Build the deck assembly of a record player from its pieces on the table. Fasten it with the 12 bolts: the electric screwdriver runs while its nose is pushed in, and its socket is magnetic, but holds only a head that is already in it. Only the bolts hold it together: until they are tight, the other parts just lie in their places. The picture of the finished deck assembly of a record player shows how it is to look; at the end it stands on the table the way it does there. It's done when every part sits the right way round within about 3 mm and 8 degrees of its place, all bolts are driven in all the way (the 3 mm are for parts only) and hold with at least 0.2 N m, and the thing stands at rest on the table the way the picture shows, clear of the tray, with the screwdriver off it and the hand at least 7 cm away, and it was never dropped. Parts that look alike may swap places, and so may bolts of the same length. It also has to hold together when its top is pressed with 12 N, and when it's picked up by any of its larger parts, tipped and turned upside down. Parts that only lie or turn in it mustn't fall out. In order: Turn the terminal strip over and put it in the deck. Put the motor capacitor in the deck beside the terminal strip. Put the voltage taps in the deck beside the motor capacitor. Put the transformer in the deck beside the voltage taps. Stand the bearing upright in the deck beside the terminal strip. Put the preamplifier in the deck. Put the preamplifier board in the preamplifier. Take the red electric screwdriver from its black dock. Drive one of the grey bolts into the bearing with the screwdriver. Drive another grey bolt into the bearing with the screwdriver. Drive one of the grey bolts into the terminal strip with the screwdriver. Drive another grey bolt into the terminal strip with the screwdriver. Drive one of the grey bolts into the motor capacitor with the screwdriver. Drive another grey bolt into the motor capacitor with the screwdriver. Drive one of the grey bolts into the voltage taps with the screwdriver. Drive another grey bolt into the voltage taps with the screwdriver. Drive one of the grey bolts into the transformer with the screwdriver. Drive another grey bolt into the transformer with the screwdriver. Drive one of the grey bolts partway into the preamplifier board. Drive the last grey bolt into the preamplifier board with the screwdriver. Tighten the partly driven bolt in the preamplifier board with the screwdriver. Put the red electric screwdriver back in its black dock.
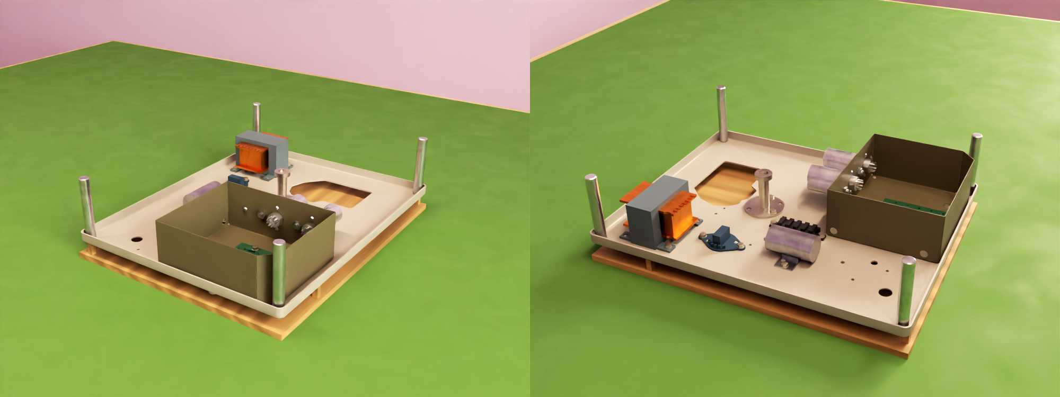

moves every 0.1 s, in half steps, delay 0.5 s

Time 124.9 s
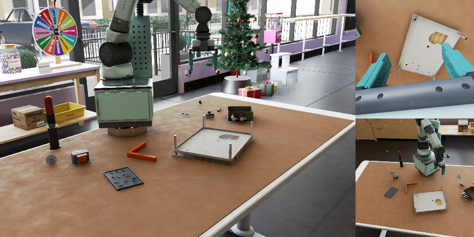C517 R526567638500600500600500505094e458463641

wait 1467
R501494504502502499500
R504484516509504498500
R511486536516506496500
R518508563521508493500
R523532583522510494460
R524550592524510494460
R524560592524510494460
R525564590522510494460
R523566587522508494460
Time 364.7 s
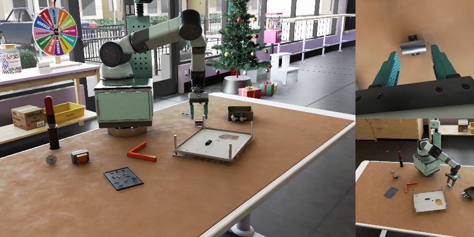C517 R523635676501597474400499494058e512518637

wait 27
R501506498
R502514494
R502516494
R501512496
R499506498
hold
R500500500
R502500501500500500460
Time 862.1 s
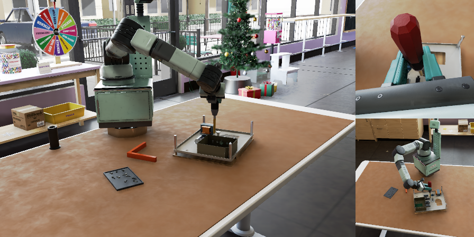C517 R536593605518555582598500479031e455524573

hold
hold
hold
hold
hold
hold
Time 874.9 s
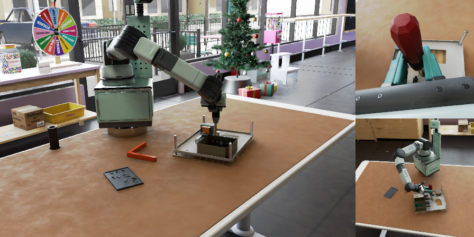C517 R537601605518555582598500479031e457530573

hold
hold
hold
hold
hold
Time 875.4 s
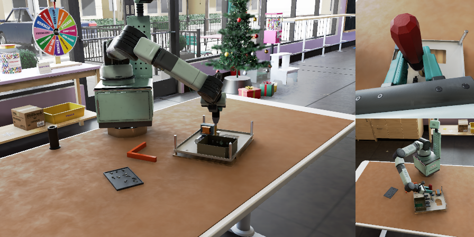C517 R537601605518555582598500479031e457530573

hold
hold
hold
R499508502
hold
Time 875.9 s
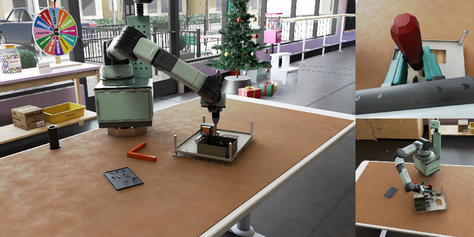C517 R537601605518554582598500479031e457530572

hold
R500506500
hold
hold
hold
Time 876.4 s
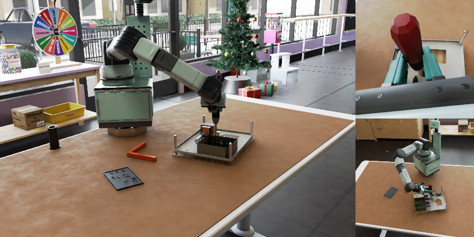C517 R537602605518554582598500479031e457530573

hold
hold
hold
hold
R499508502
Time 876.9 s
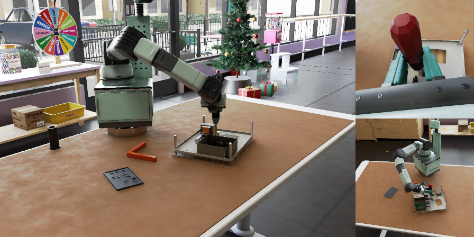C517 R537602605518554582598500479031e457530573

hold
hold
hold
hold
hold
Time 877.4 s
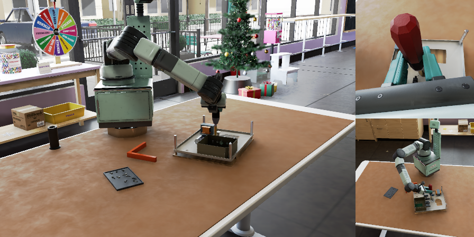C517 R537602605518554582598500479031e457530573

hold
hold
hold
hold
R500508500
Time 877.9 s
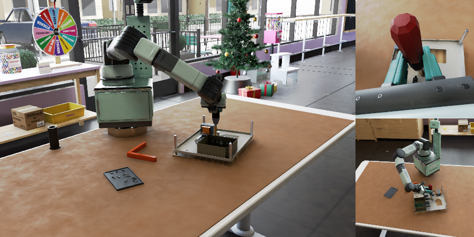C517 R537602605518555582598500479031e457530573

hold
hold
R499506502
hold
hold
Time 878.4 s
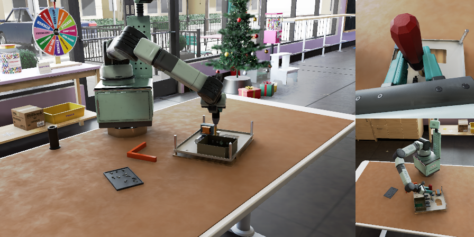C517 R537602605517555582598500479031e457530573

hold
hold
hold
hold
hold
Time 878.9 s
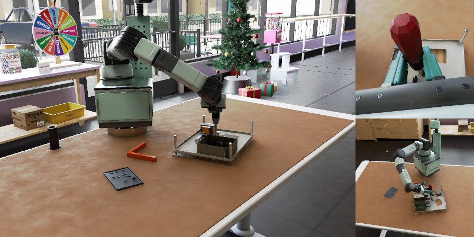C517 R537602605518555582598500479031e457530573

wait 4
R500500500
R500490500
R499472502
R499452502
R500442500
R501448498e491474504
R500462500
hold
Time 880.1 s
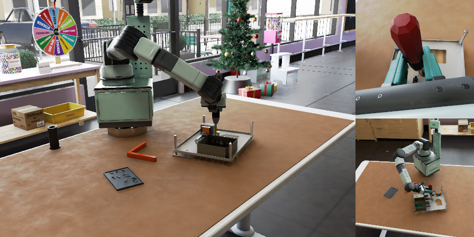C517 R537601605518555582598500479031e457530573

hold
hold
R501498498
hold
hold
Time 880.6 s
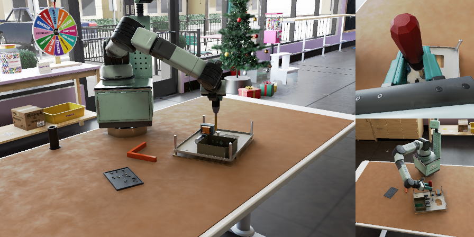C517 R537589605518555582598500479031e455522574

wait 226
R495486495
R489466489
R471452469500502500500
R450454449499504502500
R434464432499506502500
R428472424498508501500e432484491
R428482424498510499500
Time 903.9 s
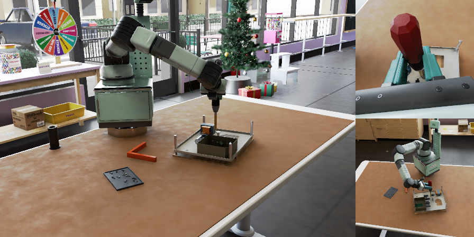C517 R536588605518555582598500479031e454522574

R428488422500510500500
R426492421499510502500
R428496424498512501500
R424500421498514501500
R426502423498514499500
